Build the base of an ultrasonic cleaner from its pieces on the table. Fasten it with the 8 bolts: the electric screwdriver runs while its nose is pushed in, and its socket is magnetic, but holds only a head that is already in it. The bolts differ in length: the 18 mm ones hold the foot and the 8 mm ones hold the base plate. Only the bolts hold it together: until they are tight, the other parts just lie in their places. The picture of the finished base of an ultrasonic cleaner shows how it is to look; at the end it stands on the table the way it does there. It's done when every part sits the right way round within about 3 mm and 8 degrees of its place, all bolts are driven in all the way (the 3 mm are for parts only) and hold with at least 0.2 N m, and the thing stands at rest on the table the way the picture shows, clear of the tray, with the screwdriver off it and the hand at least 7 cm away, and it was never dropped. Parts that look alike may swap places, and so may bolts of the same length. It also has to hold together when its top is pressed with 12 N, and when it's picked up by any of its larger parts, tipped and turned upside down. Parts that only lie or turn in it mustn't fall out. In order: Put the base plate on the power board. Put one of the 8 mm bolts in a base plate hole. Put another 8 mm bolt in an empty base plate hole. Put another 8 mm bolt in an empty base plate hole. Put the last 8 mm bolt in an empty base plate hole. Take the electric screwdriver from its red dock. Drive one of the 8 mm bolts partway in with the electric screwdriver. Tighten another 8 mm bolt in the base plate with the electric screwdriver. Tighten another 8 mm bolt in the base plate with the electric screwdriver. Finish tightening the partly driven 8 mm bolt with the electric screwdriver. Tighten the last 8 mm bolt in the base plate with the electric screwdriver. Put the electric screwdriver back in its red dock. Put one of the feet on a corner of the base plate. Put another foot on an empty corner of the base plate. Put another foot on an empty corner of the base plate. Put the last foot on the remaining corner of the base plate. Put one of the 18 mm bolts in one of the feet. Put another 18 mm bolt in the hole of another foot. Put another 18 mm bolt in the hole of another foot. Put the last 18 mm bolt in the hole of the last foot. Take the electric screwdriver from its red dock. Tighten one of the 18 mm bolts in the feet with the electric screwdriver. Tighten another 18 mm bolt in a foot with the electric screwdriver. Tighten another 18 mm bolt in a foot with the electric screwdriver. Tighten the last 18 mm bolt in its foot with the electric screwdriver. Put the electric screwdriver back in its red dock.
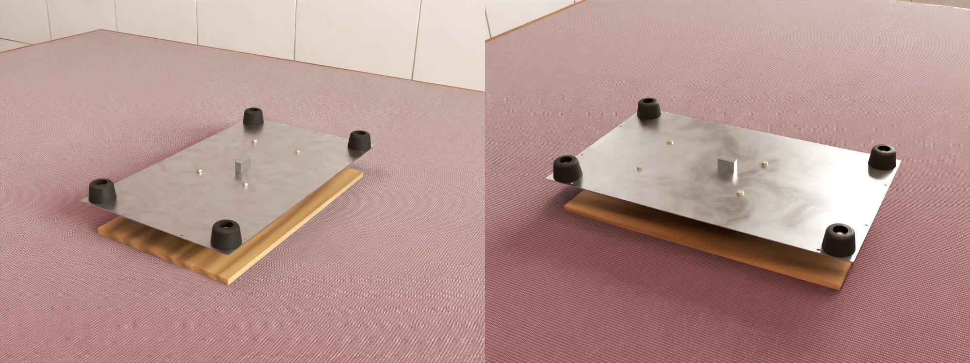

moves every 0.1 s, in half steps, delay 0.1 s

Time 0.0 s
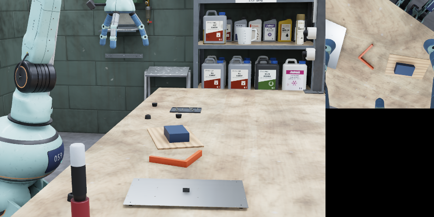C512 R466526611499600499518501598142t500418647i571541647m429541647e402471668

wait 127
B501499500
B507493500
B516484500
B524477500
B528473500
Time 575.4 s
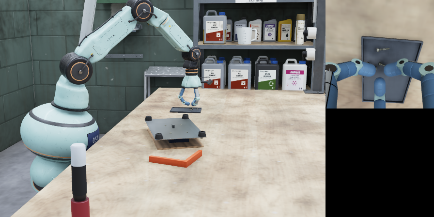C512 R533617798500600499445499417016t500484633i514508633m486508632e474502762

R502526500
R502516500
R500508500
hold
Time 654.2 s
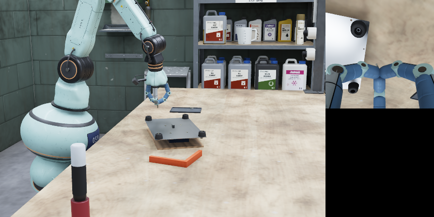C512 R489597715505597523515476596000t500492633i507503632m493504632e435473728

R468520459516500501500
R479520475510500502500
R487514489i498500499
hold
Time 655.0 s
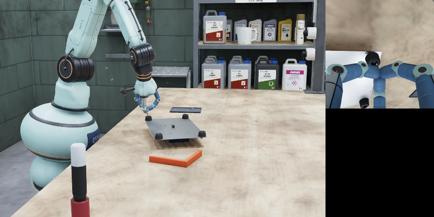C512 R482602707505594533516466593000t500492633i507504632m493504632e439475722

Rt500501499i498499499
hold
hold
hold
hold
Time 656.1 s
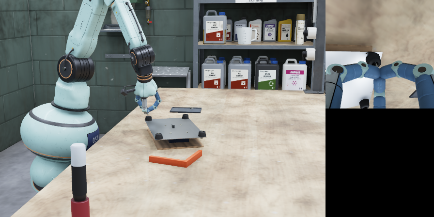C512 R483603707505594534516465592000t500493633i507504632m493504632e440476721

hold
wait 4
Rm501499500
R500504500
R502508502
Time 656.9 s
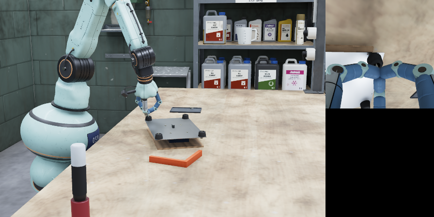C512 R483604707505594534516465592000t500492633i507504632m493504632e441476720

hold
R500502500
Rm502499499
hold
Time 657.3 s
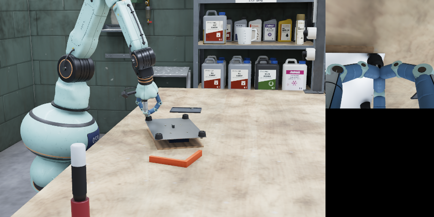C512 R483605707505594534516465592000t500492633i507504632m493503632e442476720

Rt500502499i499500499
hold
R500502500
R500504500
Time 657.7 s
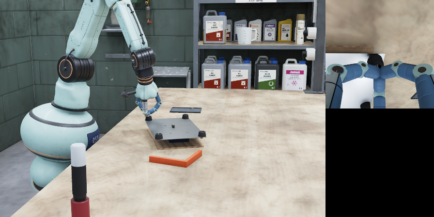C512 R483605707505594534516465592000t500493633i507504632m493504632e442476720

R500504500
hold
hold
hold
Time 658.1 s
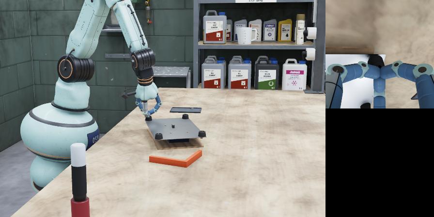C512 R483606707505594534516465592000t500493633i507504632m493504632e442477720

hold
Rt500501499
Ri499500500m501500500
Rt500499500i501500500m499500500
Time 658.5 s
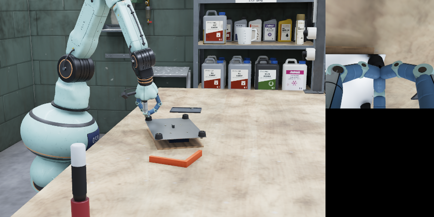C512 R483606707505594534516465592000t500493633i507504632m493504632e442477720

Rt500497500i502501500m498501500
Rt500495500i504502500m496502500
Rt500494500m496503500
Ri503502500
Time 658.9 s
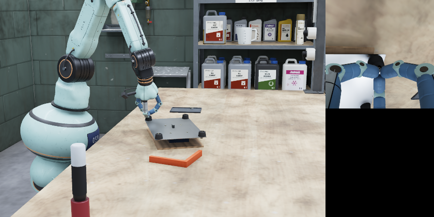C512 R483606707505594534516465592007t500488633i510506632m490505632e442477720

Rm498502500
hold
Ri501501501
hold
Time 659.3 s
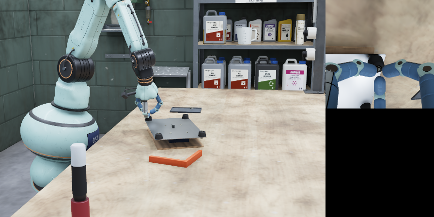C512 R483606707505594534516465592011t500486633i512507632m488507632e442477720

hold
R500496502
R500492502496500500500
R500488502492500500500
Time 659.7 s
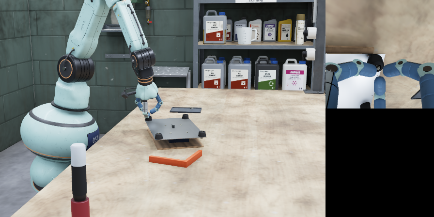C512 R484605707505594533516466593012t500486633i512507633m488507632e441476721

R502482502488500503500
R502476502482500505500
R502474504476500505500
R500474506472500505500
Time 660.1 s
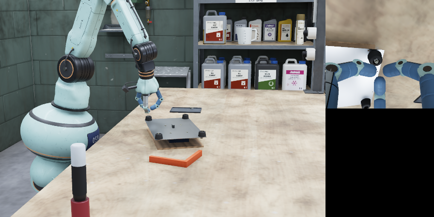C512 R484600708503598520517480596012t500486633i512507633m488507632e435473727

R500476506472500505500
R502478504474500505500
R502484504482500503500
R502490502488500501500
